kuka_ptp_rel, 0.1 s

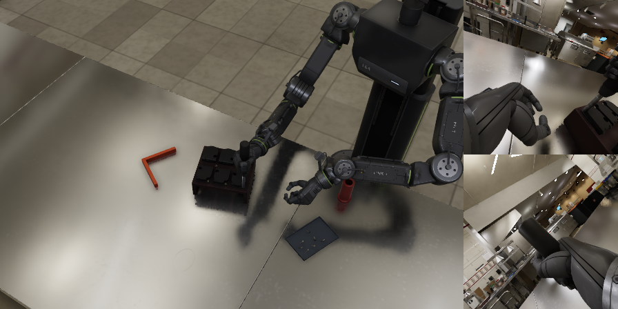R joints 35 6 -23 74 -30 -10 132, 726 -64 231, 64 77 6, 76 -64 14, 0, tips 30 55 86, 16 30 60, 5 28 60, -8 25 56, -18 25 53. L joints 52 31 -70 91 20 -40 123, 625 16 104, 28 -80 -53, -89 -42 17, 3, tips 15 -28 91, 15 -51 92, 5 -37 62, -8 -34 55, -17 -32 50. Torso joints 688. Base. Camera 1361 515 1326, -45 -46 -76, -71 71 0

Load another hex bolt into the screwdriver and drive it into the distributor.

R: PTP_REL {A1 0.17, A2 0.26, A3 -0.38, A4 0.40, A5 0.39, A6 -0.52, A7 0.00}
L: PTP_REL {A1 -0.01, A2 0.02, A3 0.01, A4 0.05, A5 -0.02, A6 -0.02, A7 0.02}
